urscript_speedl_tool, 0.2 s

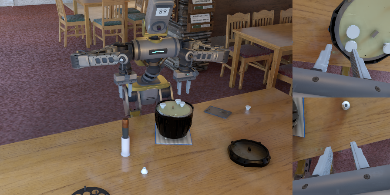R -92 771 1618, 0 100 0, -92 0 -39, 39. L 218 764 1660, 0 100 0, -93 0 -36, 40. Base. Camera 991, 1 44 90, 100 -2 0

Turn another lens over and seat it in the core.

speedl(in_tool([0.082, 0.041, 0.157, 0.00, -0.01, -0.03]), a=5) # right
rq_move(158) # right
speedl(in_tool([0.000, 0.000, 0.000, 0.00, 0.00, 0.00]), a=5) # left
rq_move(163) # left
set_base([0.000, 0.000, 0.00])
